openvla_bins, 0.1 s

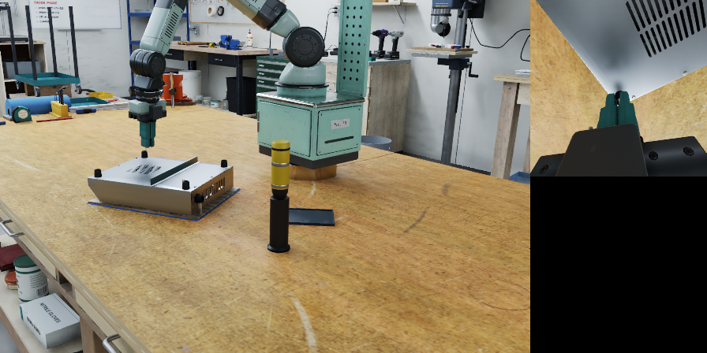R -335 -98 1494, -8 94 34, -65 21 -73, 6. Camera 1217, 1 -96 -29

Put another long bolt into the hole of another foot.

127 129 129 128 128 128 1
